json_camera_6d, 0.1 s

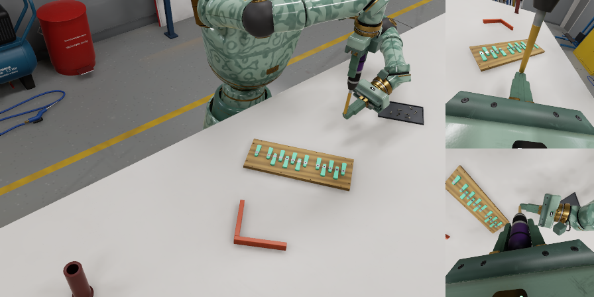R 376 -223 1258, -2 72 70, 64 -53 56, 33. L 386 -106 1378, -78 61 -10, -53 -58 61, 0. Base. Camera 1704, 1 -73 -68
{"right": {"position": [0.376, -0.223, 1.258], "rotation": [-0.768, -0.454, 0.452, 0.641, -0.527, 0.559], "gripper": 0.033}, "left": {"position": [0.386, -0.106, 1.378], "rotation": [-0.319, -0.534, -0.783, -0.534, -0.581, 0.614], "gripper": 0.000}, "base": [0.000, 0.000, 0.000]}

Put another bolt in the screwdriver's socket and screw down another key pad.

{"right": {"position": [0.376, -0.223, 1.258], "rotation": [-0.768, -0.453, 0.453, 0.640, -0.526, 0.560], "gripper": 0.023}, "left": {"position": [0.386, -0.107, 1.378], "rotation": [-0.317, -0.535, -0.783, -0.535, -0.581, 0.614], "gripper": 0.000}, "base": [0.000, 0.000, 0.000]}
